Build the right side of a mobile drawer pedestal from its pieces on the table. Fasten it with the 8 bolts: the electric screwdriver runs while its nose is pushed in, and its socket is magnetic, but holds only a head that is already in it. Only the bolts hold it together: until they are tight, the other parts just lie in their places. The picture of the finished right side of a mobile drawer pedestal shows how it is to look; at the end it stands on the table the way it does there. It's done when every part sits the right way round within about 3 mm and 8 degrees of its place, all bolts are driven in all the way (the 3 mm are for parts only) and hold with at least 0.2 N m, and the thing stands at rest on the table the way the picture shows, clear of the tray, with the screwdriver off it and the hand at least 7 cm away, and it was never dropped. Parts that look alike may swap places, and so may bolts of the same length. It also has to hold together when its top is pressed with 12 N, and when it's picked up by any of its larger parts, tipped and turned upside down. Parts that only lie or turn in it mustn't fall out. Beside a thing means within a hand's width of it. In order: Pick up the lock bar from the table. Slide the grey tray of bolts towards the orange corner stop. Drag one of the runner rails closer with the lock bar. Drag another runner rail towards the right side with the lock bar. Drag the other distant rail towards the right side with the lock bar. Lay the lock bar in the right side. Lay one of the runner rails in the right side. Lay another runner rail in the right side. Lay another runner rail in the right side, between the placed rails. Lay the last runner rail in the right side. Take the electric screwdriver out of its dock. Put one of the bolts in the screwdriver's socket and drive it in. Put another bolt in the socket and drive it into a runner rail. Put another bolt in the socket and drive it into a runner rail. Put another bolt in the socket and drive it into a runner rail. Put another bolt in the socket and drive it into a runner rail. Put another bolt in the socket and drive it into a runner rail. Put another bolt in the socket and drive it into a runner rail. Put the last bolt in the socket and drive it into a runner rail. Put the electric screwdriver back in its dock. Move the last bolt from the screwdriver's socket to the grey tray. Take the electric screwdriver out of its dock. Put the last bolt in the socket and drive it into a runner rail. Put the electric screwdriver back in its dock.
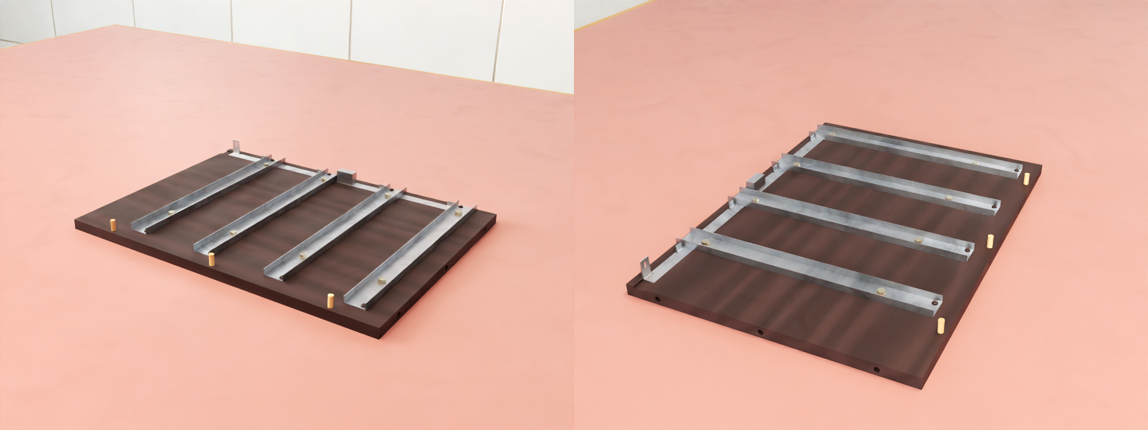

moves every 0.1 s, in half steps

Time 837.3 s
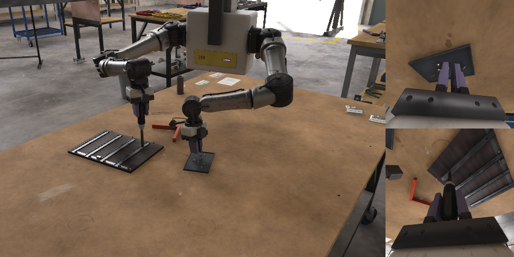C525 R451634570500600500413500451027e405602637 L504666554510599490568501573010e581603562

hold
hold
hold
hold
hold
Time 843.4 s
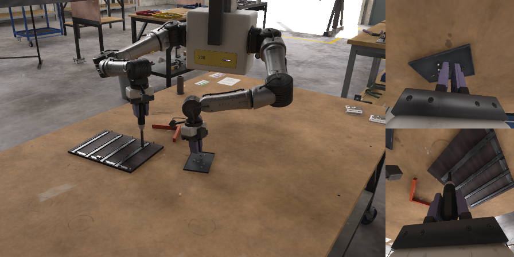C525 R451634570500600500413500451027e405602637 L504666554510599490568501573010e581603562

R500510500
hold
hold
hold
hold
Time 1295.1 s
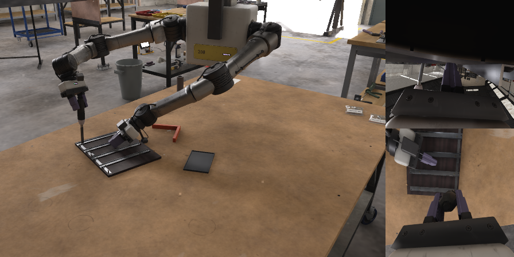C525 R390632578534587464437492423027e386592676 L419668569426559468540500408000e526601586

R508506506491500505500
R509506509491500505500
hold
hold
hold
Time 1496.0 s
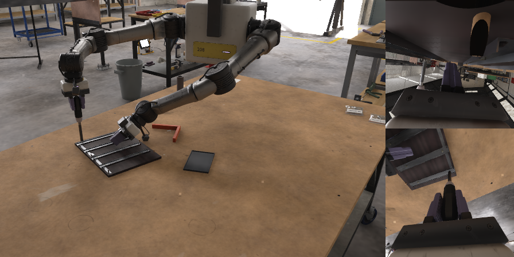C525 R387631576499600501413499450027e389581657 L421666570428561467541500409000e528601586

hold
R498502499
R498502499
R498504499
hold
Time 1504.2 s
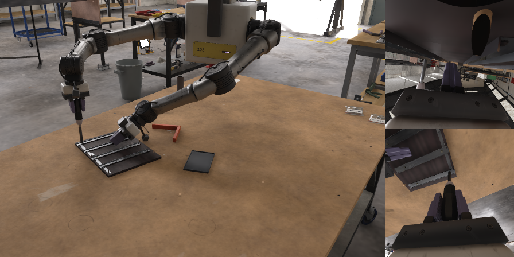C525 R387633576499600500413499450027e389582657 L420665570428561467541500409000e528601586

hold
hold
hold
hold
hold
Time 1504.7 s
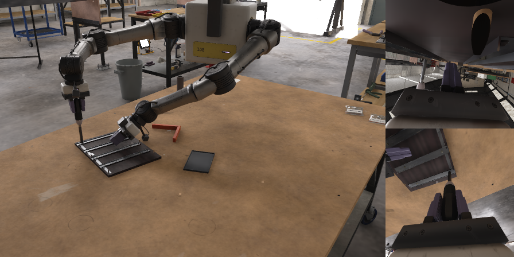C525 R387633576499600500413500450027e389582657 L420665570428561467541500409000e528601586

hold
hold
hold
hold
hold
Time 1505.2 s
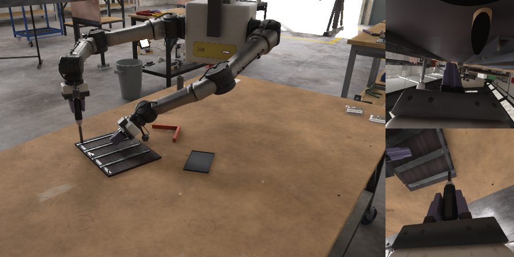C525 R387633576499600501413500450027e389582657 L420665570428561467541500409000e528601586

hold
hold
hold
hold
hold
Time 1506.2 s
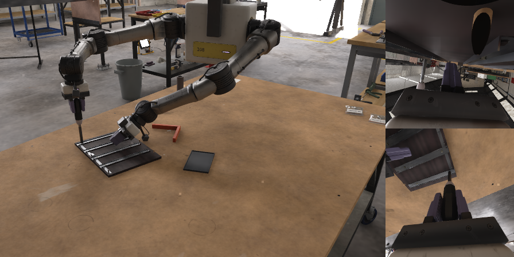C525 R387633576499600501413499450027e389582657 L420665570428561467541500409000e528601586

hold
hold
hold
hold
hold
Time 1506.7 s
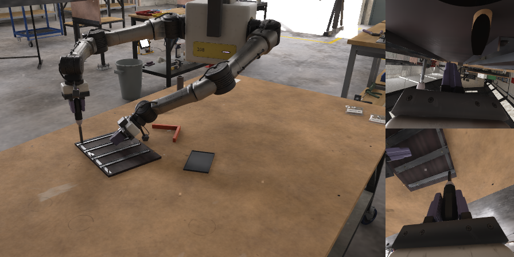C525 R387633576499600500413499450027e389582657 L420665570428561467541500409000e528601586

hold
hold
hold
hold
hold
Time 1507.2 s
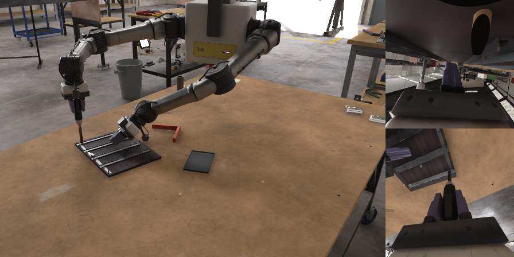C525 R387634576499600501413499450027e389582657 L420665570428561467541500409000e528601586

hold
hold
hold
hold
hold
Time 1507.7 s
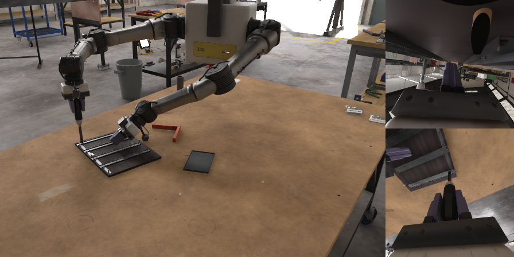C525 R387633576499600501413499450027e389582657 L420665570428561467541500409000e528601586

hold
hold
hold
hold
hold
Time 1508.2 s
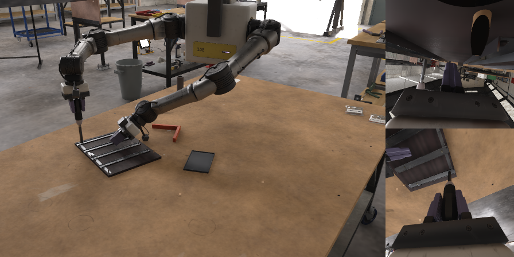C525 R387633576499600500413499450027e389582657 L420665570428561467541500409000e528601586

hold
hold
hold
hold
hold
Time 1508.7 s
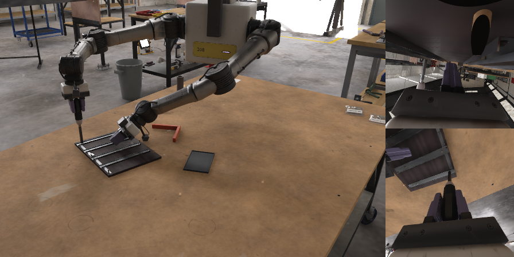C525 R387633576499600500413499450027e389582657 L420665570428561467541500409000e528601586

R500508500
hold
hold
R499510502
hold
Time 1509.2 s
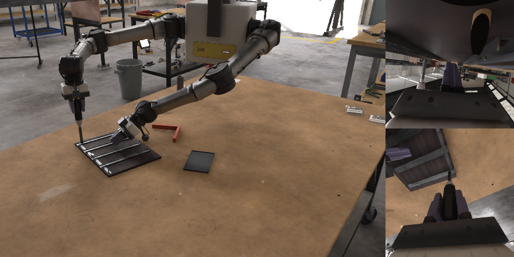C525 R387634576499600501413499450027e389582657 L420665570428561467541500409000e528601586

hold
hold
hold
hold
hold
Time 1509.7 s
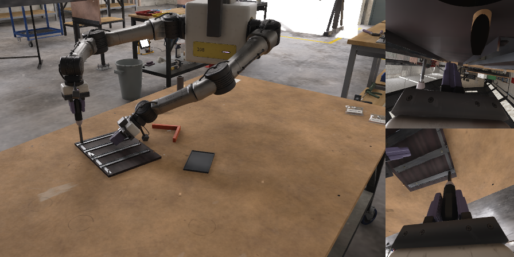C525 R387634576499600501414500450027e389582657 L420665570428561467541500409000e528601586

hold
hold
hold
hold
hold
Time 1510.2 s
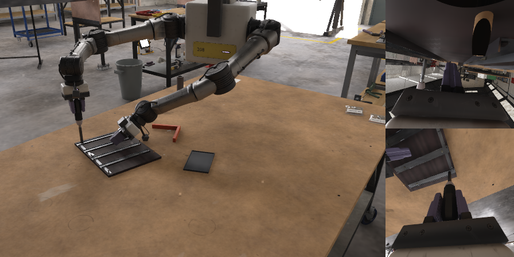C525 R387634576499600501413500450027e389582657 L420665570428561467541500409000e528601586

hold
hold
hold
hold
hold
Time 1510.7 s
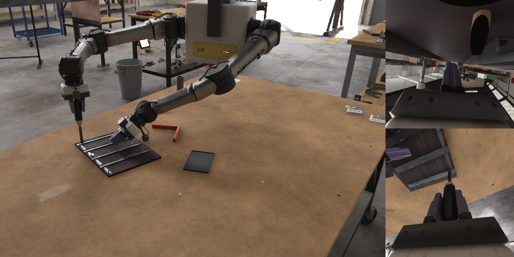C525 R387634576499600501413500450027e389582657 L420665570428561467541500409000e528601586

hold
hold
hold
hold
hold
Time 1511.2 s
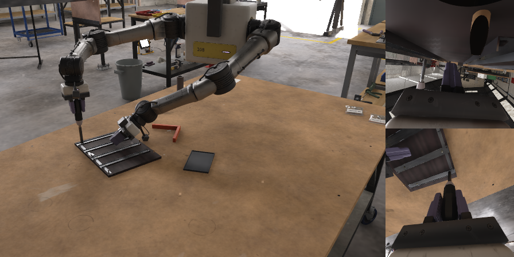C525 R387634576499600501413500450027e389582657 L420665570428561467541500409000e528601586

hold
hold
hold
hold
hold
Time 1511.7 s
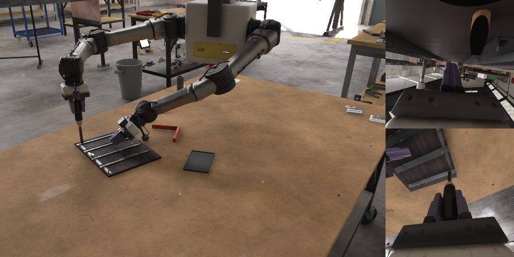C525 R387634576499600501413500450027e389582657 L420665570428561467541500409000e528601586

hold
hold
hold
hold
hold
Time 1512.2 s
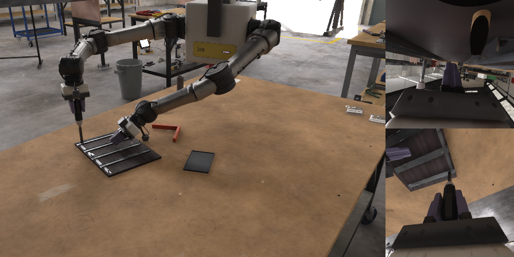C525 R387634576499600501413500450027e389582657 L420665570428561467541500409000e528601586

hold
hold
hold
hold
hold
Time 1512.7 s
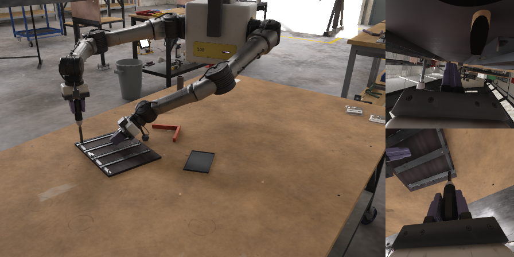C525 R387634576499600501413500450027e389582657 L420665570428561467541500409000e528601586

hold
hold
hold
hold
hold
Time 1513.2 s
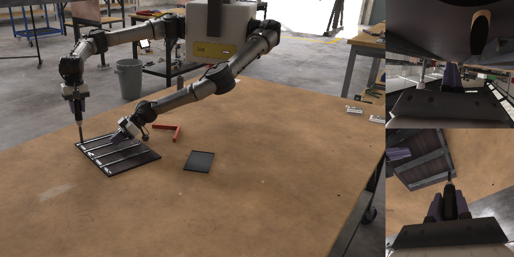C525 R387634576499600501413500450027e389582657 L420665570428561467541500409000e528601586

hold
hold
hold
hold
hold
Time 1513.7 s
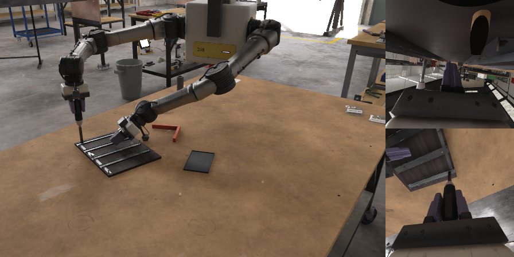C525 R387634576499600501413500450027e389582657 L420665570428561467541500409000e528601586

hold
hold
hold
hold
hold
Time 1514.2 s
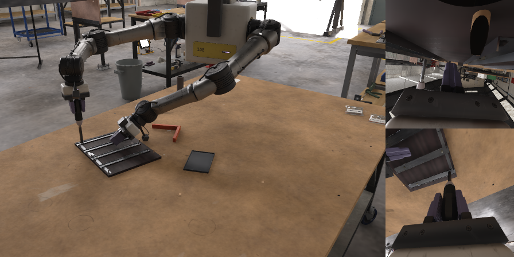C525 R387634576499600501413500450027e389582657 L420665570428561467541500409000e528601586

hold
hold
hold
hold
hold
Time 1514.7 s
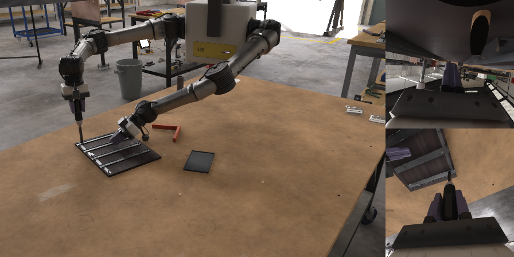C525 R387634576499600501413500450027e389582657 L420665570428561467541500409000e528601586

hold
hold
hold
hold
hold
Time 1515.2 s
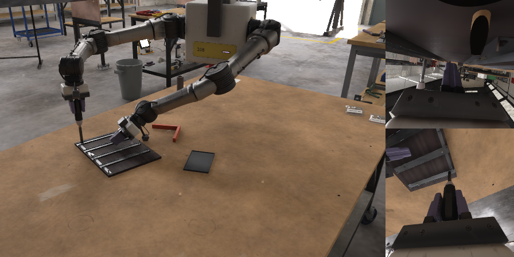C525 R387634576499600501413500450027e389582657 L420665570428561467541500409000e528601586

hold
hold
hold
R499508502
hold
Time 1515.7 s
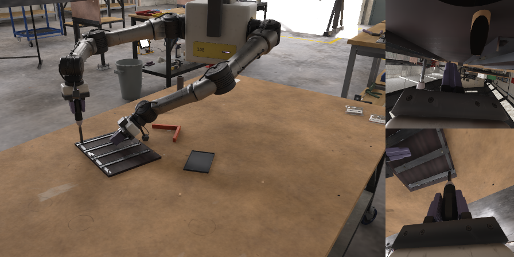C525 R387634576499600501413500450027e389583657 L420665570428561467541500409000e528601586

hold
R500508500
hold
hold
hold
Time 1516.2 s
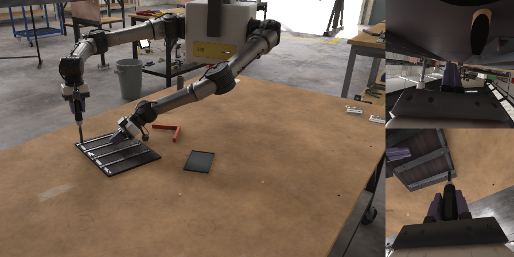C525 R387634576499600501413500450027e389583657 L420665570428561467541500409000e528601586

hold
hold
hold
hold
hold
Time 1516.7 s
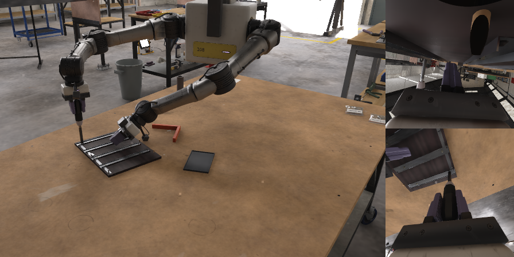C525 R387634576499600501413500450027e389583657 L420665570428561467541500409000e528601586

hold
hold
hold
hold
hold
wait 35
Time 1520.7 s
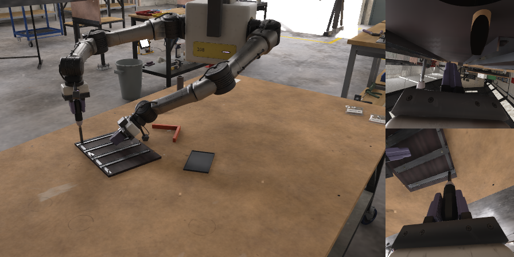C525 R387634576499600501413500450027e389583657 L420665570428561467541500409000e528601586

hold
hold
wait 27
R499506502 L500504500
R499504502 L500508500
R499502502 L502510501
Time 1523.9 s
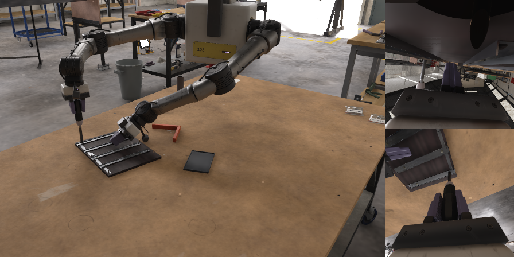C525 R387634576499600501413500450027e389583657 L420666570428561467541500409000e528602587

R500502500 L502508501
R500502500 L503508499
L500506500
L500504500
L500506500
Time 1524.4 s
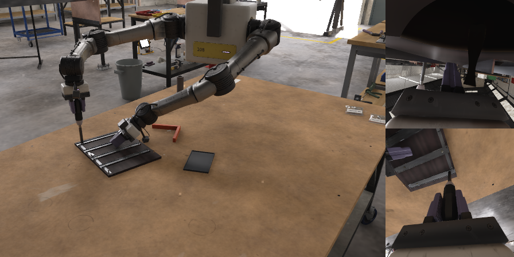C525 R387634576499600501413499450027e389582657 L421668570428561468541500409000e528603587

L500506500
hold
L502506501500500500500
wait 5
R499502502
R499500502
R497500507496500498500
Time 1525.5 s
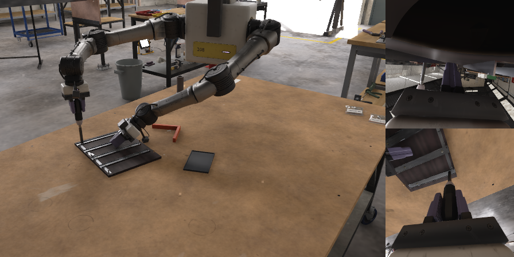C525 R387634576499600501413500450027e389582657 L420668570427560467541500409000e528603587

R491500514491500496500
R486500524482500491500
R482500533477500489500
R480502537474500485500
R477506538472502484500e480498579
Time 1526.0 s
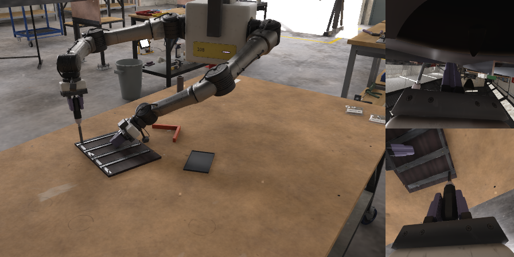C525 R384634582509598483413499450027e385584671 L421668570427561468541500409000e528603587

R476506540472500484500
R479508539474500485500
R482504533478500490500
R487498523482500491500
R491496514489500495500
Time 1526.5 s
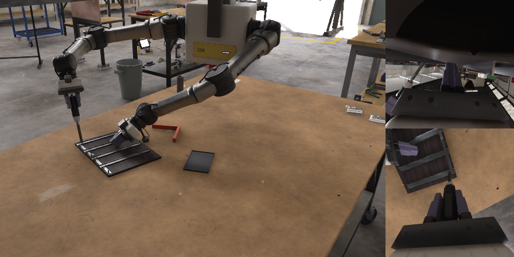C525 R379636590520591463413499450027e382584688 L421668570427561467541500409000e528603587

hold
hold
hold
hold
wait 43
R501488503498500499500 L502502501
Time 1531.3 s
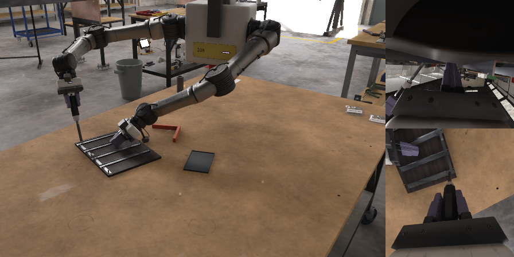C525 R378636591522589460413499450027e382584689 L420668570427561467541500409000e528603587

R501472503495500497500 L502496501
R510456507497504496500 L502482501
R524446510503506499500 L500466500
R547446514510510503500 L504454500
R570452521519514507500 L515448505
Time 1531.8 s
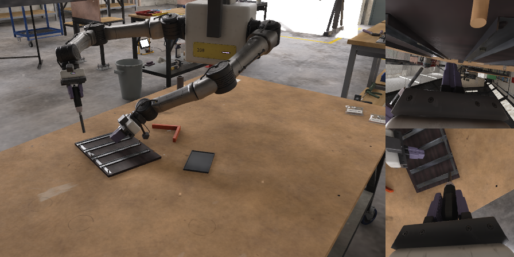C525 R384625593520590460411500454027e381580693 L421662571428561467541500409000e529599584

R584458525525516508500 L537452516
R584458525525516508500 L558462528
R584456525523516507500 L573472533
R585454526524518510500e500482469 L578476536
R584456527524516510500 L577480535
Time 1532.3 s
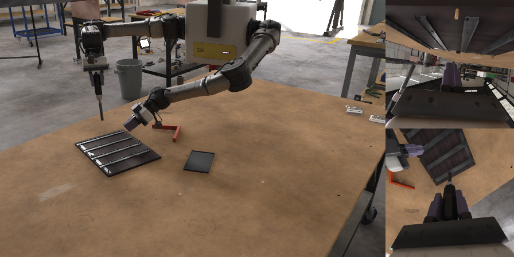C525 R405614600508597478405501468027e381576689 L436652577428561467541500409000e544593573

R584456529523516507500 L571484532
R581454530523516507500 L557488525
R575454525523514507500 L540492519
R558462517518510504500 L520496510
R541474511512508503500
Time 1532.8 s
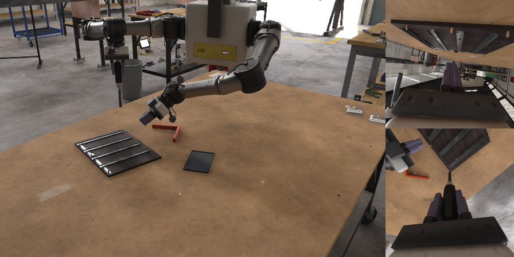C525 R425603606500600496402500481027e382572677 L449649583427561467541500409000e554593568

R522486509
R509494504504502500500
hold
hold
L500500500
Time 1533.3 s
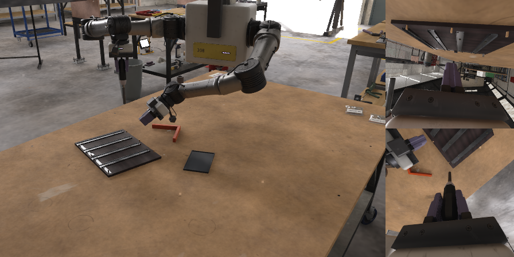C525 R427601608500600500401499483027e383572674 L449649583428561467541500409000e554593568

hold
hold
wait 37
L504500497502498501540
L510498494506492501500
L521498488510484503500
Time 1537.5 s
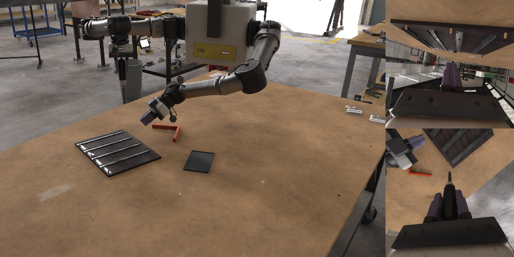C525 R427601608500600500401500483027e383572674 L450649583428561467543502410000e555593568

L531494482516476503500
L545492475522468504500
L557490470530458506500
L568490464537448507500
L579488460540442508500
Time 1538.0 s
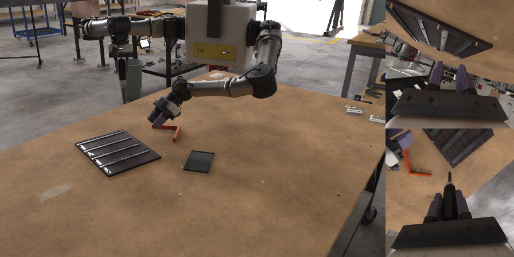C525 R427601608500600500401500483027e383572674 L460647577436566460565520427030e566597566

L584488463540438508500
L585486466539436510500
L584486469539434512500
L586484468538432514500
L585482470536434513500e564508506
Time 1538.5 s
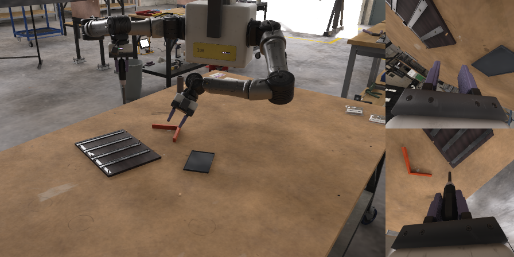C525 R427601608500600500401500483027e383572674 L482643568454576454588545485040e584602566

L585480472534432512500
L582478473531432513500
R500500500 L582480477531430513500
L583476480531430515500
L582478482529430514500
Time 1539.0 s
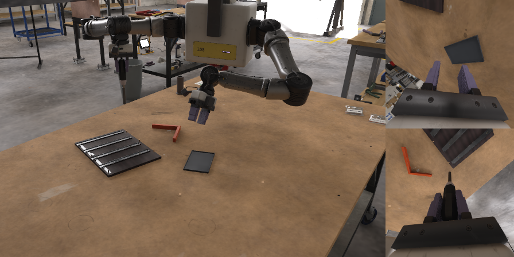C525 R428601608500600500401500483027e383571674 L506636560473586456566550556040e600604568

L581478484527430513500
L579476487527428513500
L578474491525428512500
L578474491525428512500e549494513
L575476492523428511500
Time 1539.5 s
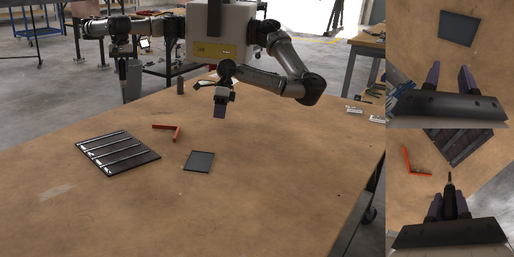C525 R427601608500600500401500483027e383571674 L527630556488593465510536593040e613605572

L575476496523428511500
L574476498522426510500e553472510
L572474499522426509500e556452507
L569470500522428509500e555444506
L568466502522428506500e557442512
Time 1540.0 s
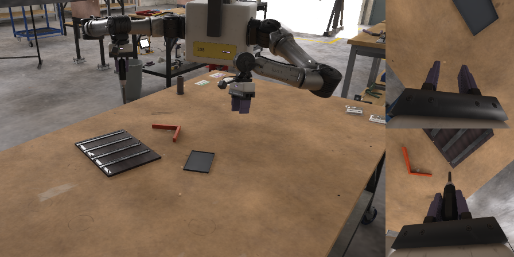C525 R428601608500600499401500483027e383571674 L547623555497598480447516583040e627597575

L564468504522428506500
L558468504520432505500e544466519
L549474504517444502500
L539476501513454502500
L529482501511466501500
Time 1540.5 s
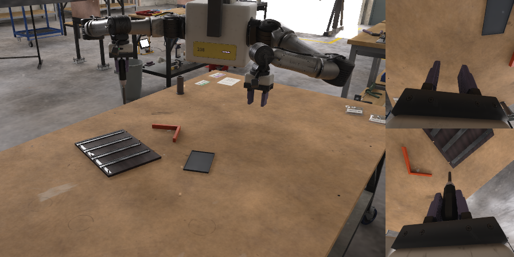C525 R428601608500600500401500483027e383571674 L562616556500600495410502544040e638588579

L520490501508476502500
L513494502504486500500
hold
hold
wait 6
B500499501
